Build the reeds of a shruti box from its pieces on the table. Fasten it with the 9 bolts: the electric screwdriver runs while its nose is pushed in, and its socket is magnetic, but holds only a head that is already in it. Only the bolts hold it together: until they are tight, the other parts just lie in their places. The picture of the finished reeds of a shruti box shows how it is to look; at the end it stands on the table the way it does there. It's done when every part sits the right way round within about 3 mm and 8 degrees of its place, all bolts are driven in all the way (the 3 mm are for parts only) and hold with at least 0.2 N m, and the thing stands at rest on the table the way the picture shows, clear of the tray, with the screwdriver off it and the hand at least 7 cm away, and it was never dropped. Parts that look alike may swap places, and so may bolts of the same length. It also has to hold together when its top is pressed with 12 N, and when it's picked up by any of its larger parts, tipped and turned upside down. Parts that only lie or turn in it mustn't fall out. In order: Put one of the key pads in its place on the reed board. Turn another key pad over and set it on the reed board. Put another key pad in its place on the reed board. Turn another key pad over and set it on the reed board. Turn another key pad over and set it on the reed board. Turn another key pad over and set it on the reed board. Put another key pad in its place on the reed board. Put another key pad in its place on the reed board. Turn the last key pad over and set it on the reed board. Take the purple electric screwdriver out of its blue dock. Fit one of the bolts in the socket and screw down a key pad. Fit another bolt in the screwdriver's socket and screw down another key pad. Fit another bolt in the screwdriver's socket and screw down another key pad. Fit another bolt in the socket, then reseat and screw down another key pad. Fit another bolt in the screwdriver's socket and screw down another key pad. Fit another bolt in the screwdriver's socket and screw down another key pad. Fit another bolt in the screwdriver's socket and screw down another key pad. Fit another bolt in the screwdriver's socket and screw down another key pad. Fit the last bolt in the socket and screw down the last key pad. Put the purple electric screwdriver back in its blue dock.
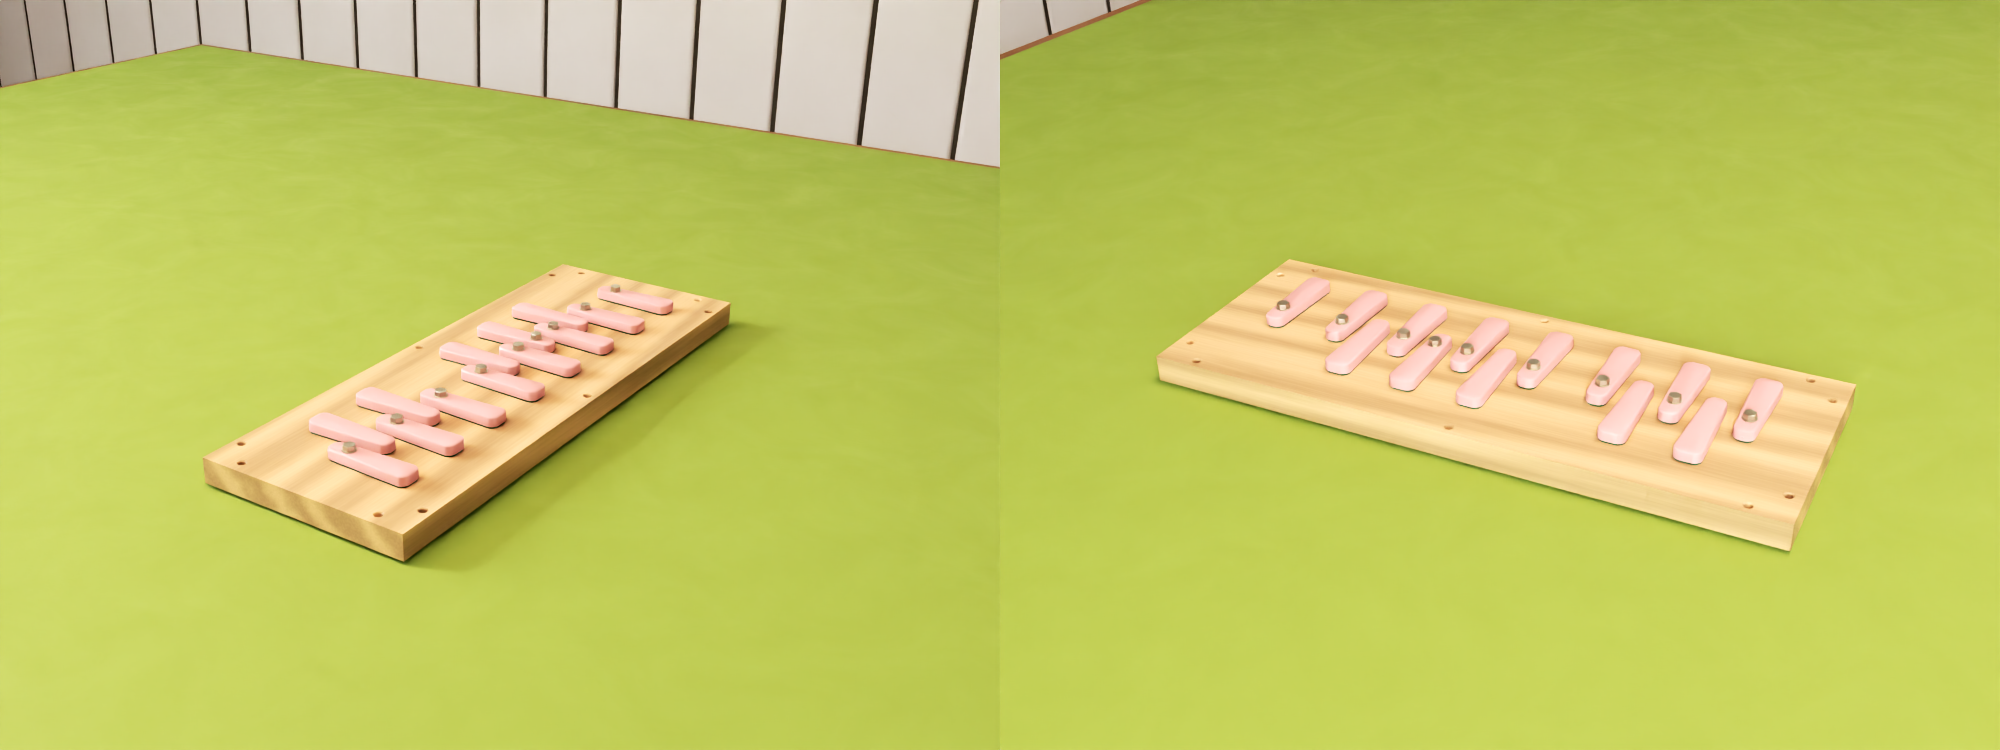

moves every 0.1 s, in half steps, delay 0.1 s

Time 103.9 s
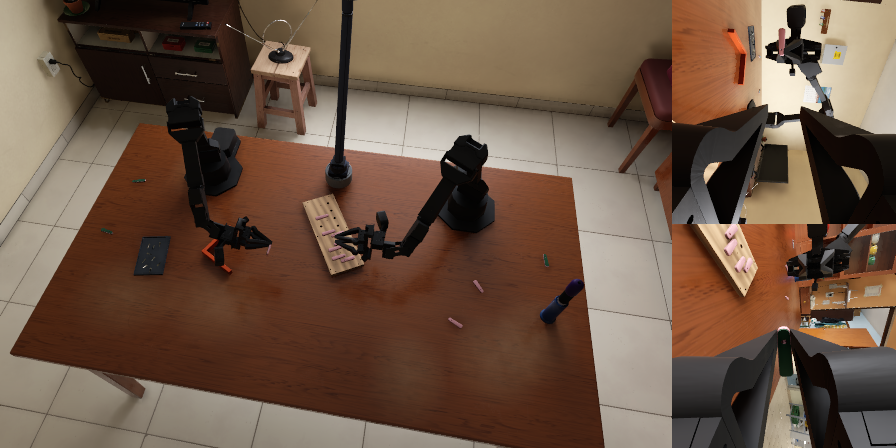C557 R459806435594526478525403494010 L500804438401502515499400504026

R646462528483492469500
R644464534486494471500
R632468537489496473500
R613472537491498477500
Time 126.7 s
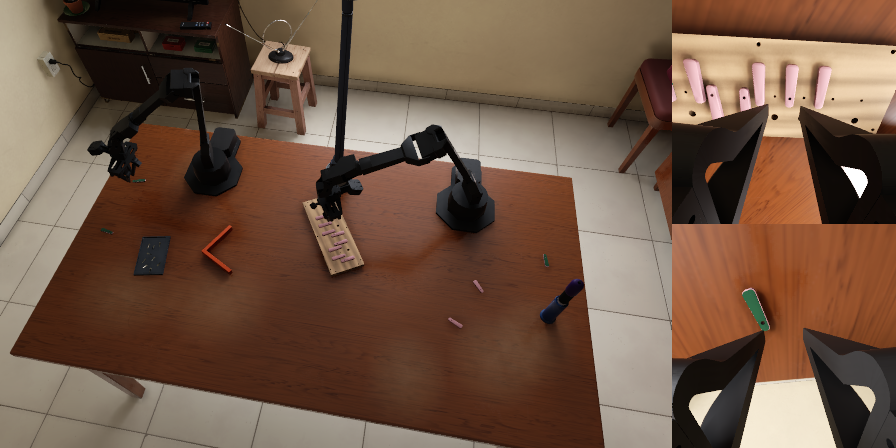C557 R312836524480598495476490403033 L494831477497600501472498596025

R494500505478586511495
R493500507475586512500
R493500507475586512500
R494500508473586511500
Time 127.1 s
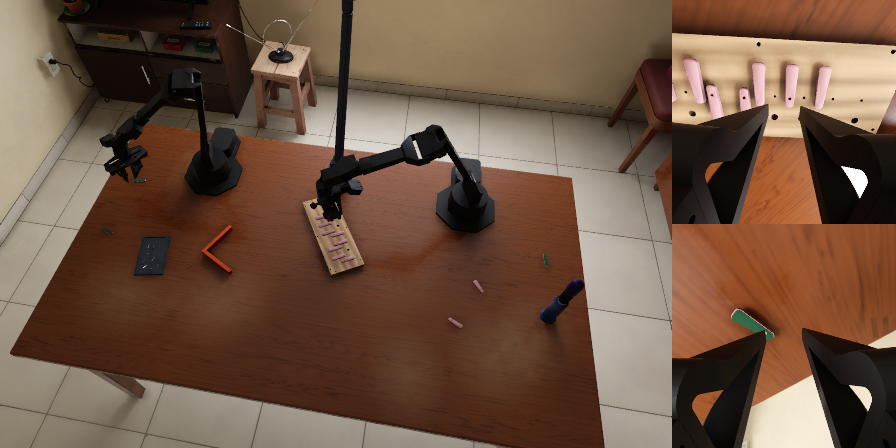C557 R311838525474596494435478428029 L494831477497600501472498596025

R494498508472584510500
R494498508470584511500
R494498508469584510500
R494498508469584510503
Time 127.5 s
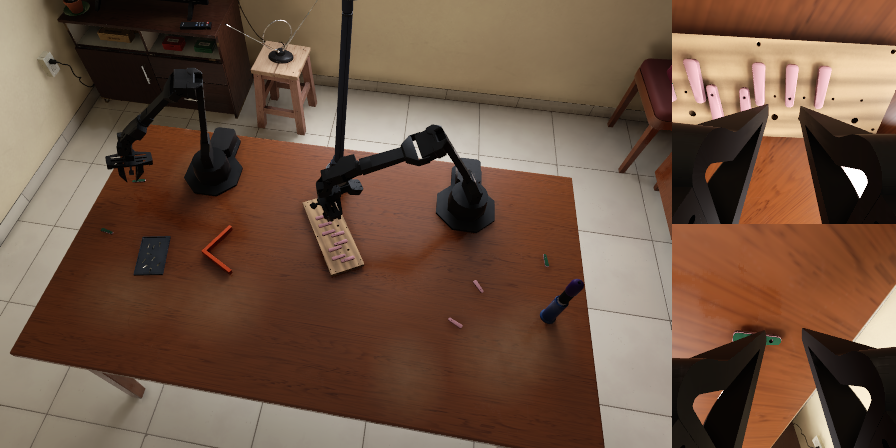C557 R311840526468594493410467471029 L494831477497600501472498596025

R494498508466584511500
R496496509466582511495
R495496511466582511500
R496496512464582509500
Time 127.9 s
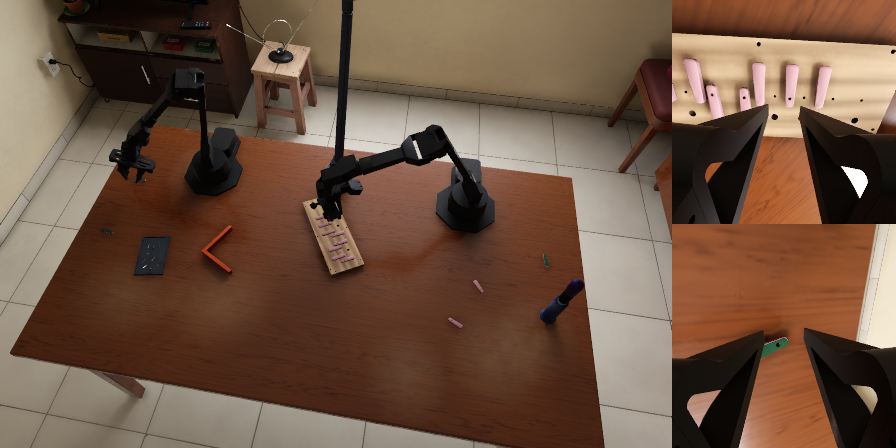C557 R311841527462592493409464521028 L494831477497600501472498596025

R495496511463582511500
R498494511462580510500
R498494511462578510500
R499494512460578509500
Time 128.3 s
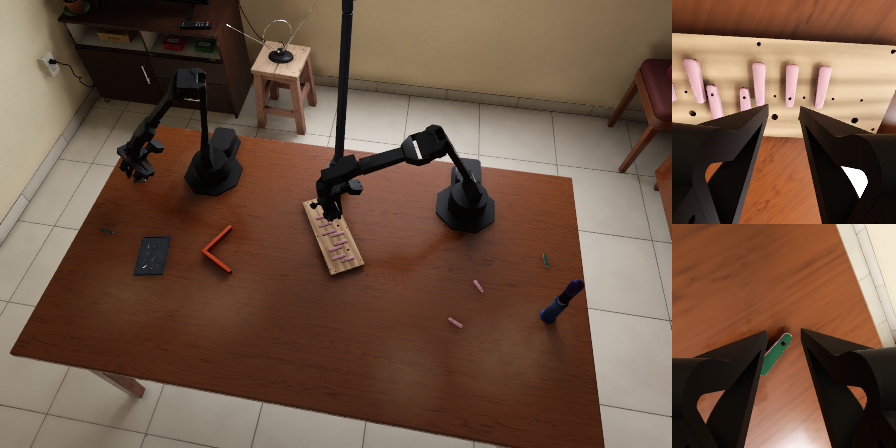C557 R312842528456589493431471566027 L494831477497600501472498596025

R498494513459576511503
R499494512463568511500
R498494511467560509497
R497494508475546507500
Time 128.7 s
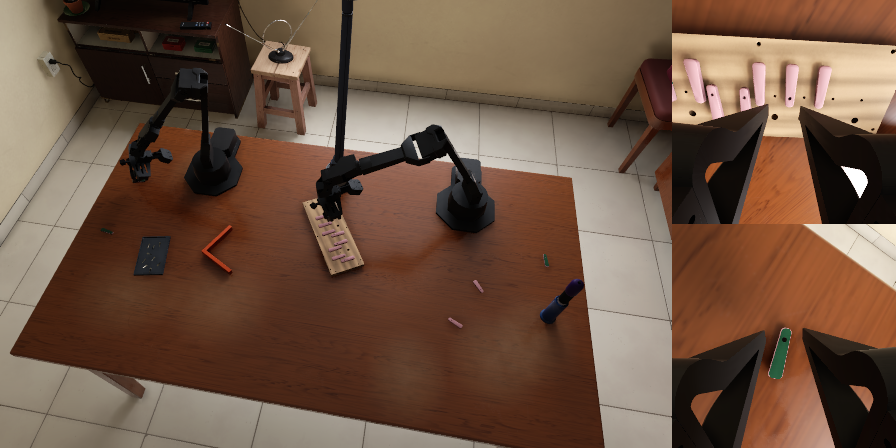C557 R312842529450586494466487593030 L494831477497600501472498596025

R495492507483532508500
R495492507488520506500
R497492505491514506500
hold
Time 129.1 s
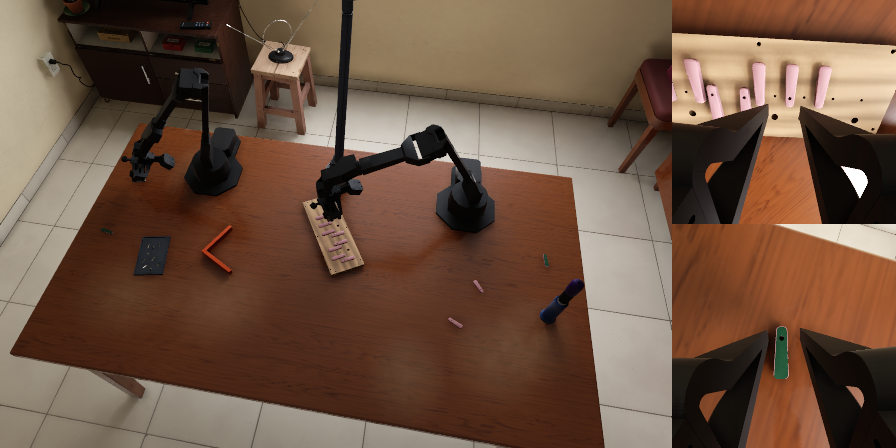C557 R312842530448585494480495598026 L494831477497600501472498596025

R495490504
hold
hold
hold
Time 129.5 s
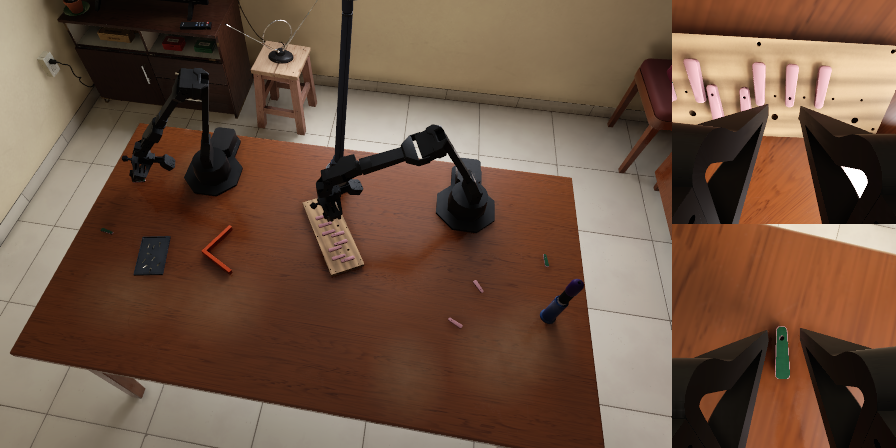C557 R312842530447585494483497599026 L494831477497600501472498596025

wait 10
R496494502
R497498501
R498506499
R499516497496508502500
R501522496
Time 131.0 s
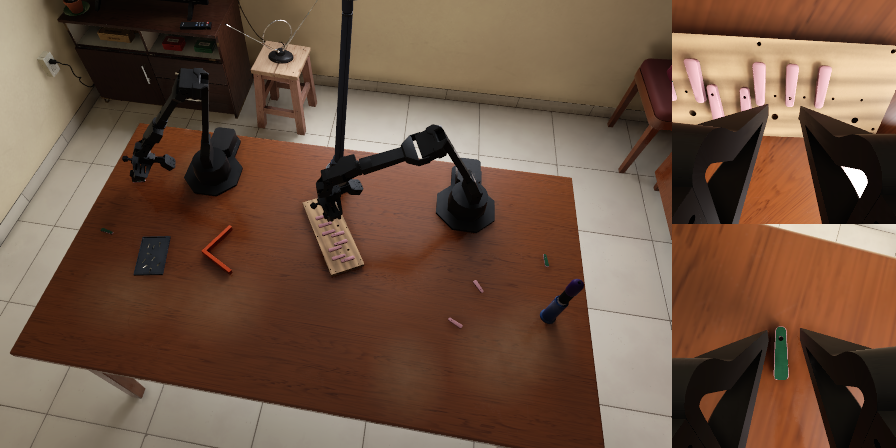C557 R312843530446584494480494598026 L494831477497600501472498596025

R501520496
R499514497
hold
hold
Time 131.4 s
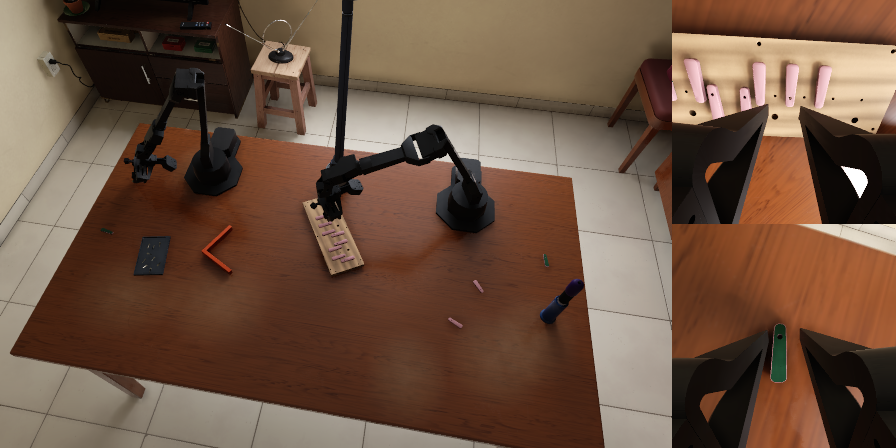C557 R313845529445584494477492597026 L494831477497600501472498596025

hold
hold
R500508500488518496474
hold
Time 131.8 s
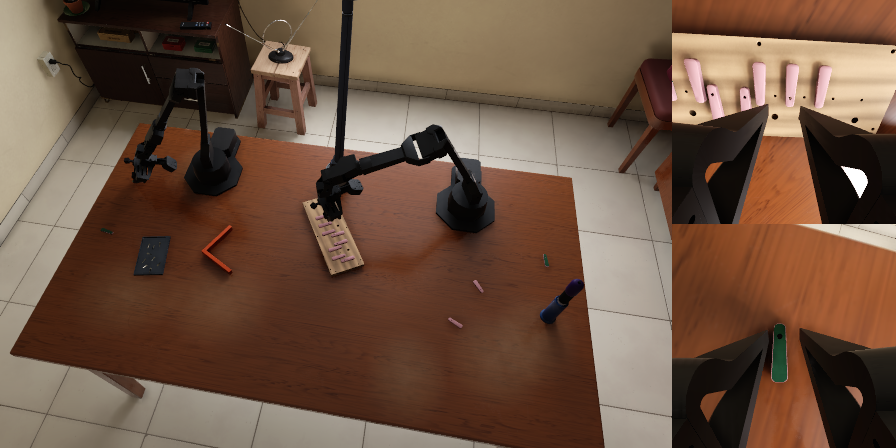C557 R313845529445584494481494598025 L494831477497600501472498596025

hold
hold
hold
R498508513
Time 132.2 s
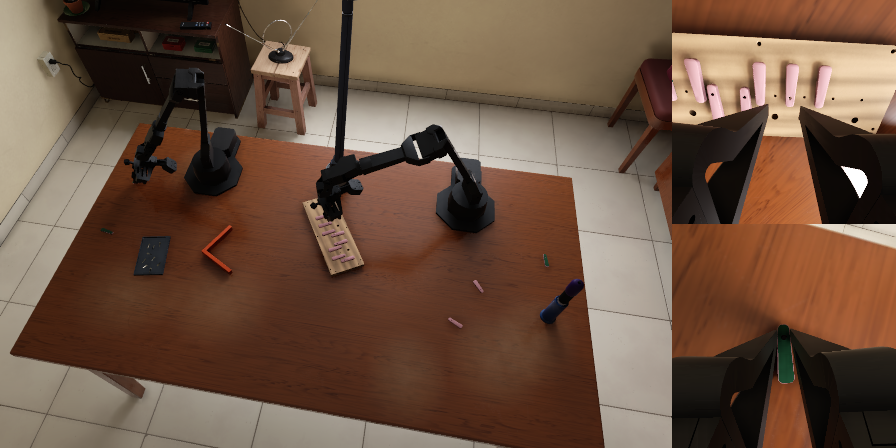C557 R313845527445583493480495598010 L494831477497600501472498596025

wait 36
R496506512495514497500
R491492506498506499500 L493454495
R483476496503496499500 L492438494499500509500
R481460492506490495500 L491404492501502513500
